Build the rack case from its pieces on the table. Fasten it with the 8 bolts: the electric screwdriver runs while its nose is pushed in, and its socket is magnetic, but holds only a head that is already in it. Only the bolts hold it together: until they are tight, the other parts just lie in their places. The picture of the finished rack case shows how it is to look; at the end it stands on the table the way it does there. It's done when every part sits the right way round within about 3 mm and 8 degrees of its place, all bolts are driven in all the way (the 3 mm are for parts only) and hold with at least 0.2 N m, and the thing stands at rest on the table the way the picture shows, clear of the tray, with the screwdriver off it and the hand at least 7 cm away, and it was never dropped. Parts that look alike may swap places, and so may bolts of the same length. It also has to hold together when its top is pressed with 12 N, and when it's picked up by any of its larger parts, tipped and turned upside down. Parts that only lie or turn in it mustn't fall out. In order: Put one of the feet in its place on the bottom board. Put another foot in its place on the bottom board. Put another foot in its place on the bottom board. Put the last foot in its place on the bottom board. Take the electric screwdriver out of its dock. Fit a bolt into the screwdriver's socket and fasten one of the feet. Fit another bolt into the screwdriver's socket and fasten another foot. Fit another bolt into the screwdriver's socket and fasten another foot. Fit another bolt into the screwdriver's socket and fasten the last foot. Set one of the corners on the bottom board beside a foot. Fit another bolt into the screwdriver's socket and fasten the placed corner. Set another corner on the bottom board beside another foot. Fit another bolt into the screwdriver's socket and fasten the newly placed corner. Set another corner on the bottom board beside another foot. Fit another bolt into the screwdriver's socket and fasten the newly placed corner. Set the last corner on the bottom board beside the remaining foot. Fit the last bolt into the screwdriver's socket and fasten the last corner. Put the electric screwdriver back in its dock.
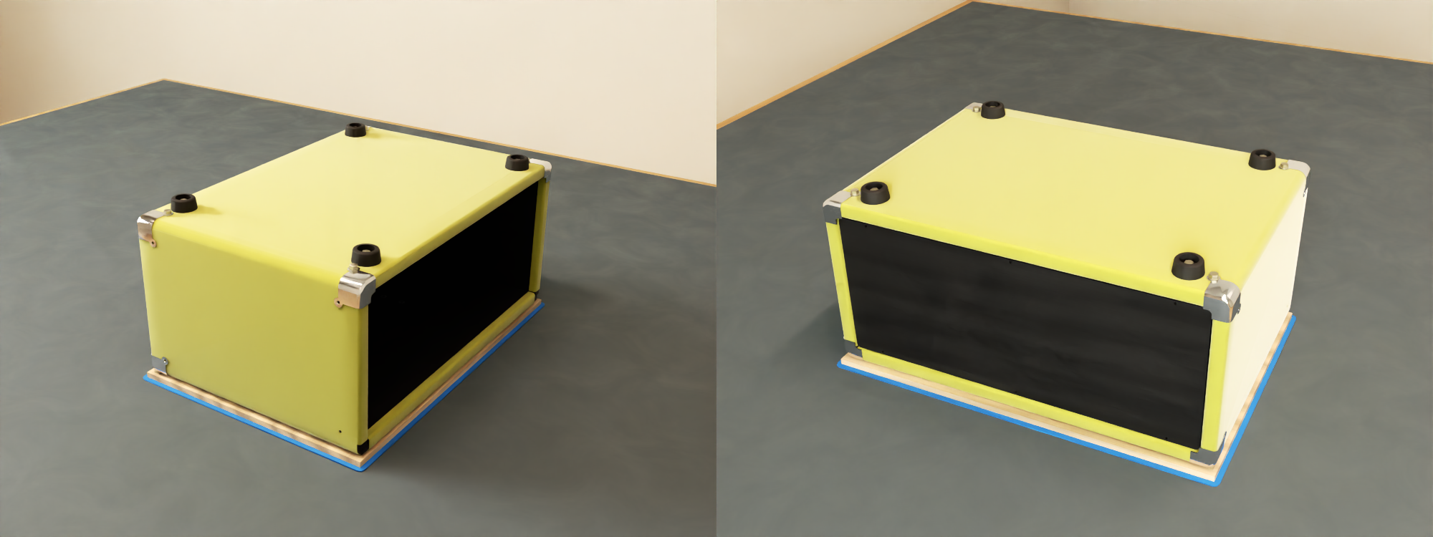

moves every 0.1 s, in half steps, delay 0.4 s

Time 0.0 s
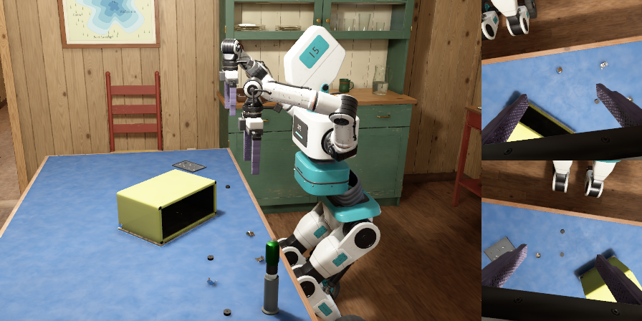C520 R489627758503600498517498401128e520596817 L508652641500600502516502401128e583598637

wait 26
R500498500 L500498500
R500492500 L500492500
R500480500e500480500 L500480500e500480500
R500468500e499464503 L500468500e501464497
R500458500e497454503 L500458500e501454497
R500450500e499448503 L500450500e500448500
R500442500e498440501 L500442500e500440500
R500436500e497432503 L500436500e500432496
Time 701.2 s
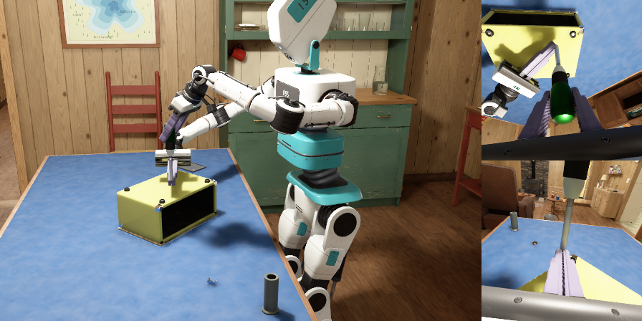C520 R442666644505525403400500495002e479637769 L436628646452584525455500411038e532592589

R500500500500500500500 L500498500500500500500
hold
hold
hold
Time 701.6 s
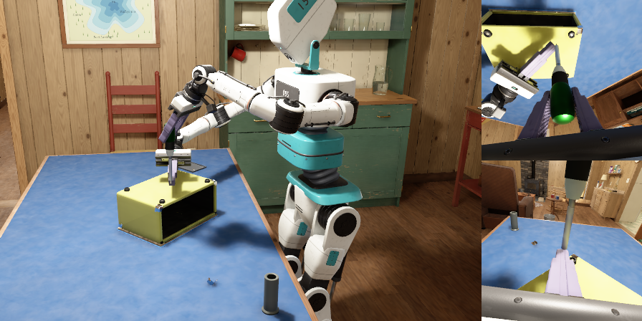C520 R443665644505525403400499495000e479637769 L436628645451584524455499411038e532592589

hold
hold
hold
hold
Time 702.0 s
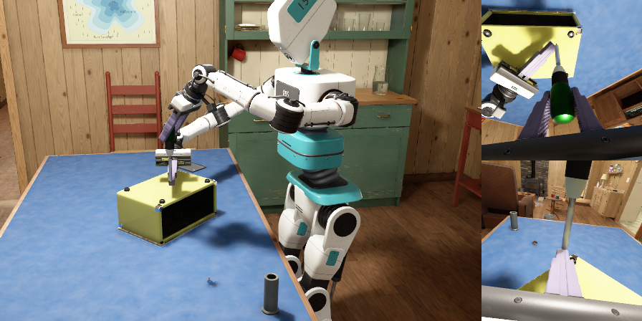C520 R443665644504525403400499495000e479637769 L436627645451584524455499411038e532592589

hold
hold
R500498500500500500515
hold
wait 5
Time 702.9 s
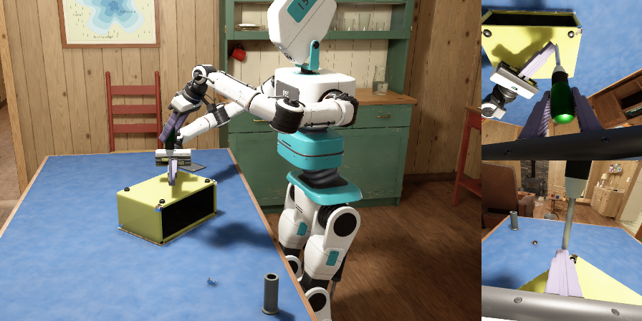C520 R443665644505526403400500495015e478636769 L436627645450584524455498411038e532592589

hold
hold
hold
hold
hold
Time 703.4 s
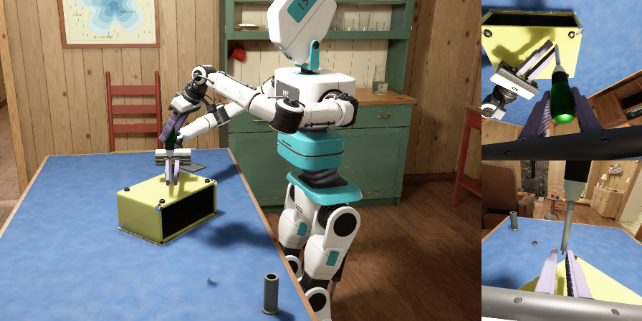C520 R442665644504525403400500495015e479637769 L436628646451584524455499411038e532592589

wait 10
R501498506
R501496517 L502496499
R500492535503500501500 L498496496
R502488556505500502500 L493496488500498500500
R510488574514500503500 L484504474500496500500
R518492588525498507500 L475512458502492499500
R524494596537496510500 L470520450502490499500
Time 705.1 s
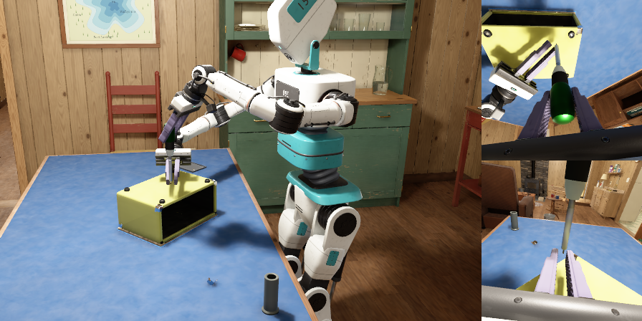C520 R443665647504526403400499495015e479636773 L436627645451584524455499411038e532592589

R530500600546496511500 L467526449502490499500
R535500605553494512500e501396552 L474526461500492500500
R536500609560494513500 L485520476500494500500
R537498610562492512500 L494510487
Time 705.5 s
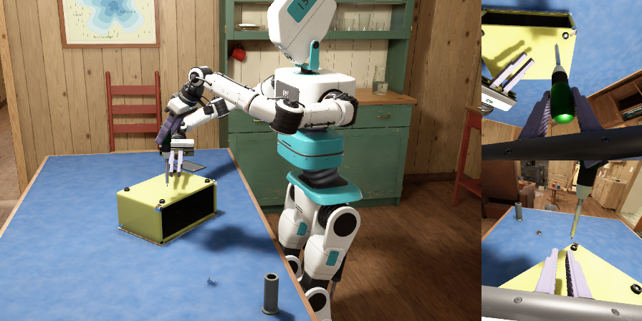C520 R445663664503539408400496495015e479623790 L432629638451584523459500409038e532594590

R536500613564492512500
R533500616566492511500
R534496618565490509500
R534492618562490508500e499452492
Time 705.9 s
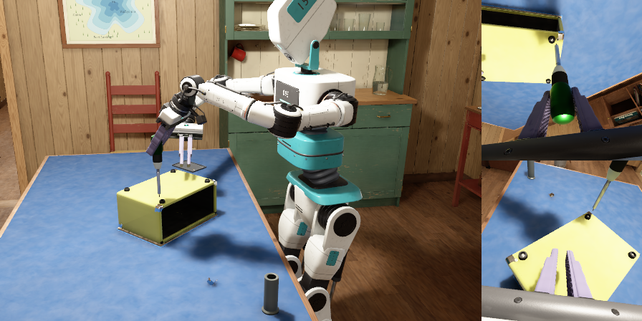C520 R453662687500573431401489488015e480603800 L427635631450584521463501407038e531596590

R536490618560490507500
R533490608554492505500
R527490593546492502500
R520492572535494500500
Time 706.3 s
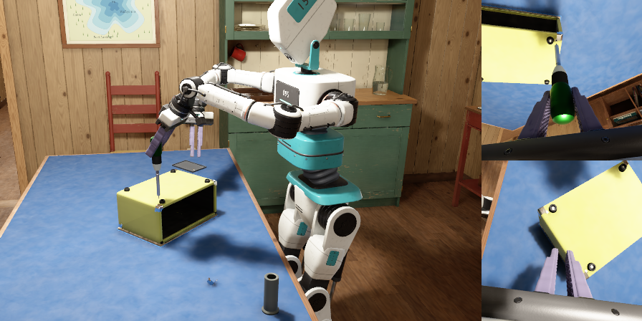C520 R460660712496596471403489477015e481592801 L427635630450584521463501407038e531596590

R516494547522496501500
R509496526513498501500
hold
hold
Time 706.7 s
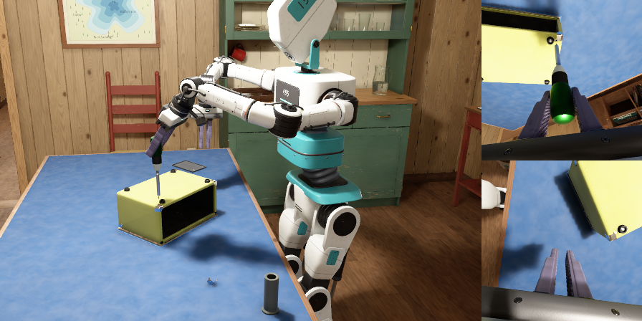C520 R466658733493600506405496469015e481588800 L427635630450584520463501407038e531596590

hold
hold
hold
hold
